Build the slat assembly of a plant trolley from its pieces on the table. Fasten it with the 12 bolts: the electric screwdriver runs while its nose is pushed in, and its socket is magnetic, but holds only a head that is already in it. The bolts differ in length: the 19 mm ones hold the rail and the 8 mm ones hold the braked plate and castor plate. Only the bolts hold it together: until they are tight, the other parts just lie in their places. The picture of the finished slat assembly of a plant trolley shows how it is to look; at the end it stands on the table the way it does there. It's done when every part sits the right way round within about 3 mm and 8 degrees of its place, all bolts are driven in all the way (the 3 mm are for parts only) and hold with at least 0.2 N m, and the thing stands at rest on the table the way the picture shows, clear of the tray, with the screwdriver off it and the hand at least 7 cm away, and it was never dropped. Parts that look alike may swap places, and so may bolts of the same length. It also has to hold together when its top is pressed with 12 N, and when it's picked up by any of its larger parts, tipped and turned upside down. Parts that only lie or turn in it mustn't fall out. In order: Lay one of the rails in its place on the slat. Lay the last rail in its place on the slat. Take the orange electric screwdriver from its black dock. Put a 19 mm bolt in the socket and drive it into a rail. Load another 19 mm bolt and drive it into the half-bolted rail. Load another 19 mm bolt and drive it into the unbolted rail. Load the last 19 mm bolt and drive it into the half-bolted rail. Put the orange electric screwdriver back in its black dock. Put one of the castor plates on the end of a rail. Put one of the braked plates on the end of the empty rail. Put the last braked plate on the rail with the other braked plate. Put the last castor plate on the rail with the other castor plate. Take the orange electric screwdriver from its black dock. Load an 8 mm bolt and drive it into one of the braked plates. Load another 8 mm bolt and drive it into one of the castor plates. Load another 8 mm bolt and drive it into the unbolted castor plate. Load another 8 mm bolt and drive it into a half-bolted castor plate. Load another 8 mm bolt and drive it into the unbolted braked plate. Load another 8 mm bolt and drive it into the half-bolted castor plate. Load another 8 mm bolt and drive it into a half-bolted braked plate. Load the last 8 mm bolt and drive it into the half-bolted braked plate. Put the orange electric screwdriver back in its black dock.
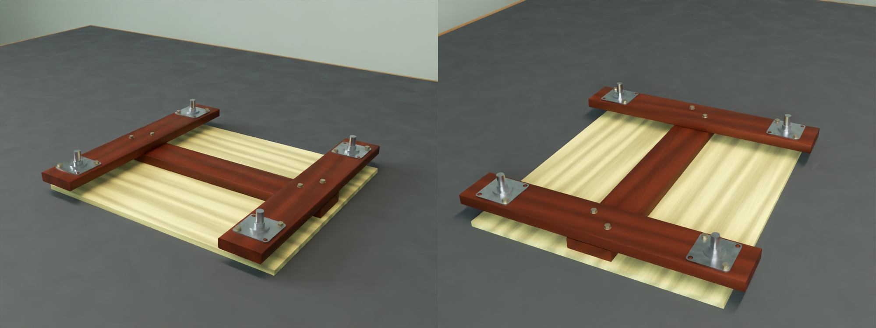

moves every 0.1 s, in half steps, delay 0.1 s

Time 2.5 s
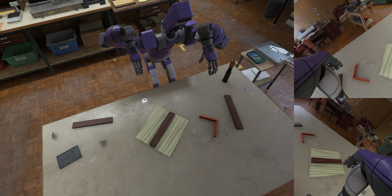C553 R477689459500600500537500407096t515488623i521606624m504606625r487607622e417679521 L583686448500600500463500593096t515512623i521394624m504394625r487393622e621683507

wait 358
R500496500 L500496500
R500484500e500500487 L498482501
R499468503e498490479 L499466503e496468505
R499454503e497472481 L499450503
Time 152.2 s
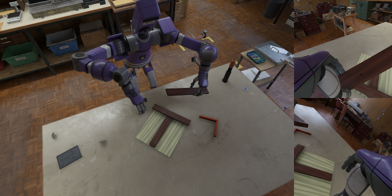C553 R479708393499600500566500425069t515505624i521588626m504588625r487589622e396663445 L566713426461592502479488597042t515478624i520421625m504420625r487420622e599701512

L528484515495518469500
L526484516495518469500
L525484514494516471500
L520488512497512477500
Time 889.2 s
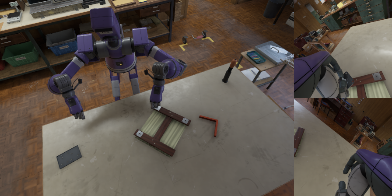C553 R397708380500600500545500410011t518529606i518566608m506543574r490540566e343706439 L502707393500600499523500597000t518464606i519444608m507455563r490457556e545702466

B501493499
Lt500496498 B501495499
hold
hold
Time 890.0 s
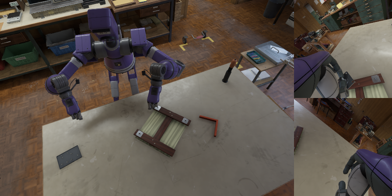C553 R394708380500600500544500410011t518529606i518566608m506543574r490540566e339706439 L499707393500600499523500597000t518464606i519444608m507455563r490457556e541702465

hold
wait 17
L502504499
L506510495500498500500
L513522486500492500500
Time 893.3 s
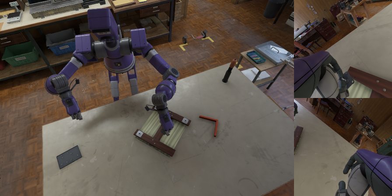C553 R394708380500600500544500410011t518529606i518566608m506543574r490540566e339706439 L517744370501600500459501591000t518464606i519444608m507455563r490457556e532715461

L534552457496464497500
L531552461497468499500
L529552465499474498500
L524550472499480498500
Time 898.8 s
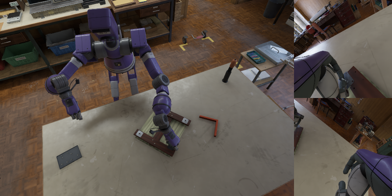C553 R394708380500600500544500410011t518529606i518566608m506543574r490540566e339706439 L527768354503600500429502570000t518464606i519444608m507455563r490457556e514718448

L485510485
L490508489
L495510494
L498510496
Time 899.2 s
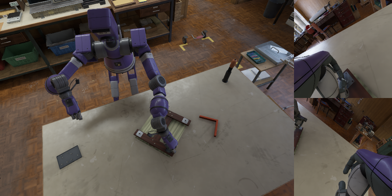C553 R394708380500600500544500410011t518529606i518566608m506543574r490540566e339706439 L524770351503600500429502571000t518464606i519444608m507455563r490457556e508716444

L500506500
L500504500
L502502499
L502502499500498500500
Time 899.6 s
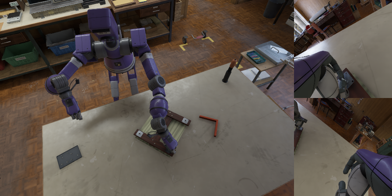C553 R394708380500600500544500410011t518529606i518566608m506543574r490540566e339706439 L524771351503600500429503570000t518464606i519444608m507455563r490457556e507716444

L500502500500494500500
L499502503500494500500
L499500503
L498500501500502500500
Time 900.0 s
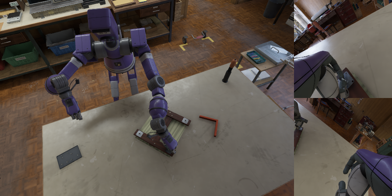C553 R394708380500600500544500410011t518529606i518566608m506543574r490540566e339706439 L524772351503600500427503568000t518464606i519444608m507455563r490457556e506715443

L497500499500506500500
L499502498500508500500
L501502497500510500500
hold
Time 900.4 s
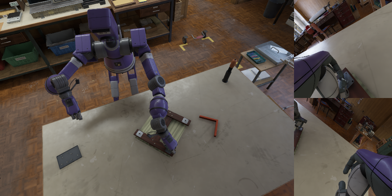C553 R394708380500600500544500410011t518529606i518566608m506543574r490540566e339706439 L524772351503600499430503571000t518464606i519444608m507455563r490457556e507716444

L503500501500504500500
L503502501500498500500
L504502503500494500500
L498500501500490500500
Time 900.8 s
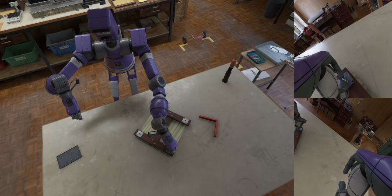C553 R394708380500600500544500410011t518529606i518566608m506543574r490540566e339706439 L524772351503600499431503572000t518464606i519444608m507455563r490457556e507716444

L496500502500490500500
L497500499500494500500
L499502498
hold
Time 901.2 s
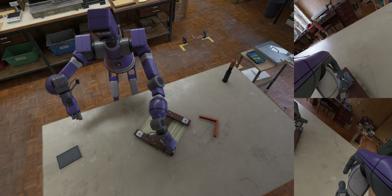C553 R394708380500600500544500410011t518529606i518566608m506543574r490540566e339706439 L524772351503600500427503568000t518464606i519444608m507455563r490457556e506716443

L501502497500506500500
Lt500496498
L500500500500504500500
hold
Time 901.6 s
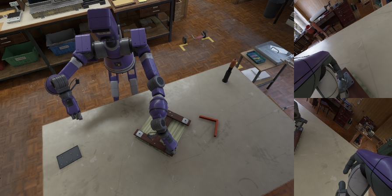C553 R394708380500600500544500410011t518529606i518566608m506543574r490540566e339706439 L524773350503600500429503570000t518464606i519444608m507455563r490457556e506716443

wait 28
Li501505498
hold
hold
hold
Lt500497499i500503499
L500502500t500499500i500501500
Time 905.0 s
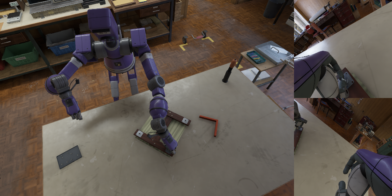C553 R394708380500600500544500410011t518529606i518566608m506543574r490540566e339706439 L524772350503600500429503571000t518464606i519444608m507455563r490457556e506716444

Lt500501500i500499500
Lt500502500i500498500
Lt500503500i500497499
L500500500t500503501
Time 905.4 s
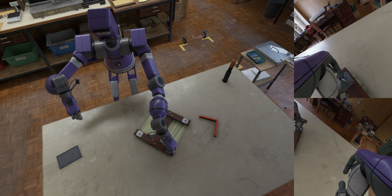C553 R394708380500600500544500410011t518529606i518566608m506543574r490540566e339706439 L524773350503600500429503571002t517466606i518442608m507455563r490457556e506716444

Lt500504501i499495500m500501503r500501503
Lt500502500m500501507r500503506
Lm500501509r500503506
Lr500502506
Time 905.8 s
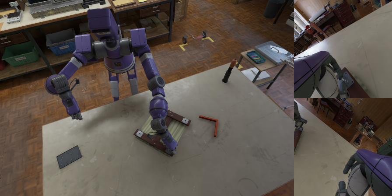C553 R394708380500600500544500410011t518529606i518566608m506543574r490540566e339706439 L524773350503600500429503571007t517469607i518438608m507456566r490458558e506716444

L500498500m500500504r500500505
L500492500
L500484500m500500502r500500502
L503476501e514490501
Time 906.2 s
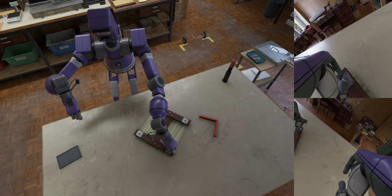C553 R394708380500600500544500410011t518529606i518566608m506543574r490540566e339706439 L524772350503600500429503571008t517469607i518437608m507457573r490460565e506716444

L505474504t500501500i500499500
L514474513501500502500
L520480521t500502500i500498500
L523484522500500504500
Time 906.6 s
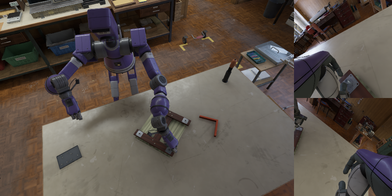C553 R394708380500600500544500410011t518529606i518566608m506543574r490540566e339706439 L525767352503600500429502571008t517470607i518436608m507457574r490460566e511715445

L522490520
L516494514
L509496509501500502500
L505498504
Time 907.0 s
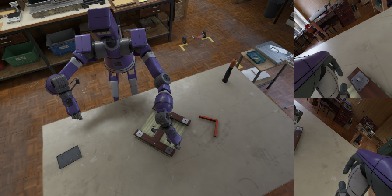C553 R394708380500600500544500410011t518529606i518566608m506543574r490540566e339706439 L530764356501600500429501571011t517471607i518434608m507457574r490460566e517716449

hold
hold
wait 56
L498498501
L496490505500502500500
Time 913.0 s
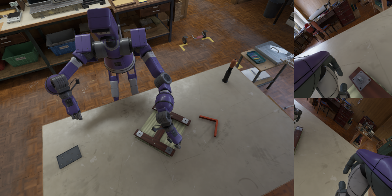C553 R394708380500600500544500410011t518529606i518566608m506543574r490540566e339706439 L530764356500600500429500571011t517471607i518434608m507457574r490460566e518716450

L490478512500506500500
L482464521500514500500
L475452529500522500500
L470446534500528500500
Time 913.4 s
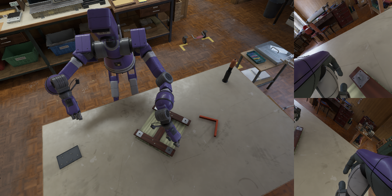C553 R394708380500600500544500410011t518529606i518566608m506543574r490540566e339706439 L528759359500600500433501574011t517471607i518434608m507457574r490460566e521717452

L468446537500534500500e544490531
L464444539501536502500
L462444540503538501500
L462440540503538501500
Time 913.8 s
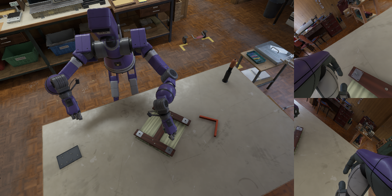C553 R394708380500600500544500410011t518529606i518566608m506543574r490540566e339706439 L522749365501600499449501586011t517471607i518434608m507457574r490460566e530716459

L465436541501538502500
L464434539501536502500
L461434538501536502500
L460432539501538502500
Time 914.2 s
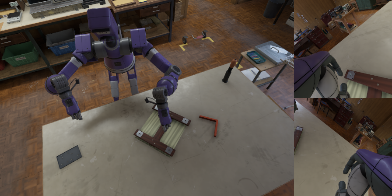C553 R394708380500600500544500410011t518529606i518566608m506543574r490540566e339706439 L513735375501600499477501597011t517471607i518434608m507457574r490460566e536712464

L461430541501538502500
L464432539501536502500
L468438537503532501500e512472501
L470446534502530499500
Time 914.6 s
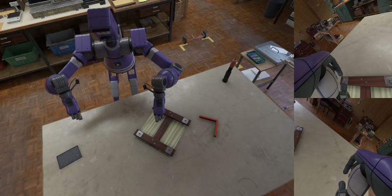C553 R394708380500600500544500410011t518529606i518566608m506543574r490540566e339706439 L505721384500600499504501600011t517471607i518434608m507457574r490460566e539708465

L475456529500524500500
L479462525501516502500
L482470518501510502500
L486478512
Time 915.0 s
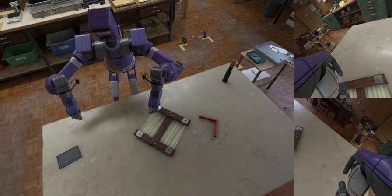C553 R394708380500600500544500410011t518529606i518566608m506543574r490540566e339706439 L500711390500600499521501598011t517471607i518434608m507457574r490460566e541704465

L492488506
L496496502500502500500
hold
hold
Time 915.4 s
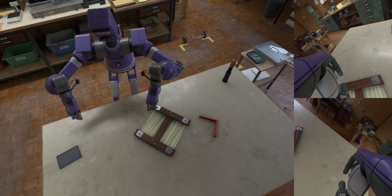C553 R394708380500600500544500410011t518529606i518566608m506543574r490540566e339706439 L497708392500600499524501597011t517471607i518434608m507457574r490460566e540702464

hold
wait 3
B500500502
B498502511
B496505525
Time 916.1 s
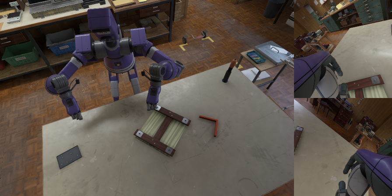C553 R395708379500600500545500411011t518529606i518566608m506543574r490540566e339706439 L498708392500600499523501597011t517471607i518434608m507457574r490460566e541703464

B494507540
B492509553
B490511562
B488512569
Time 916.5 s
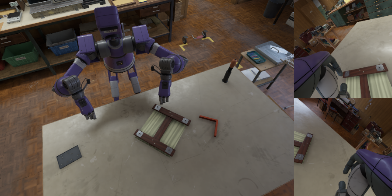C553 R417708379500600500556501417011t518529606i518566608m506543574r490540566e351706432 L517708405500600499511501599011t517471607i518434608m507457574r490460566e549702480

B488513574
B488513575
B489512570
B489511564
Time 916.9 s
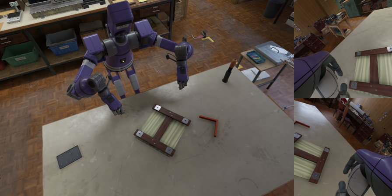C553 R453708386499600500572501431011t518529606i518566608m506543574r490540566e377706424 L546708433500600499489501599011t517471607i518434608m507457574r490460566e560703512

B491509555
B493507544
B495505531
B498503516
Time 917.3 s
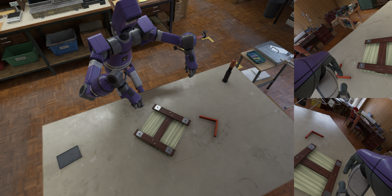C553 R475708395499600500582501442011t518529606i518566608m506543574r490540566e398706421 L560708454500600499475501597011t517471607i518434608m507457574r490460566e564703538

hold
hold
hold
hold
